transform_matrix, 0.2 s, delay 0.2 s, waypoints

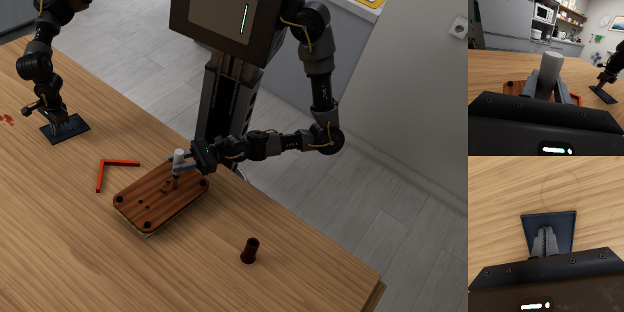R 449 -420 15, 0 0 -100, -24 -97 0, 3. L 485 67 191, 77 -64 -3, -64 -77 0, 30. Base. Camera 1307 457 1250, -66 -17 -73, -42 89 17
right matrix: 0.971 -0.241 0.001 0.449 -0.241 -0.971 0.001 -0.420 0.001 -0.001 -1.000 0.015; gripper: 0.003
left matrix: 0.021 -0.643 0.766 0.485 -0.016 -0.766 -0.643 0.067 1.000 0.002 -0.027 0.191; gripper: 0.030
base: 0.000 0.000 0.000

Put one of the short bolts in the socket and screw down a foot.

right matrix: 0.971 -0.238 0.004 0.451 -0.238 -0.971 -0.002 -0.407 0.004 0.001 -1.000 0.038; gripper: 0.000
left matrix: 0.029 -0.649 0.761 0.484 -0.023 -0.761 -0.648 0.068 0.999 0.001 -0.037 0.222; gripper: 0.000
base: 0.000 0.000 -0.001
